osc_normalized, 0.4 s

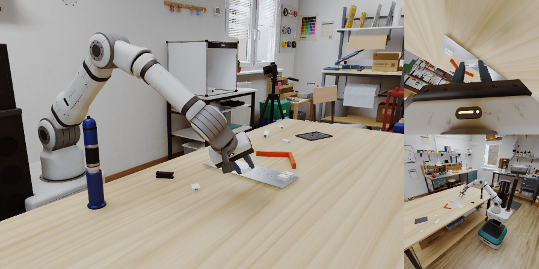R 235 -644 824, 70 -10 -70, -37 79 -48, 31. Base. Camera -544 -1025 1147, 80 54 -25, 56 -83 0

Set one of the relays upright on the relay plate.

[0.502, -0.176, 0.022, 0.515, -0.063, -0.499, 0.56, 0.000, 0.000, 0.000]
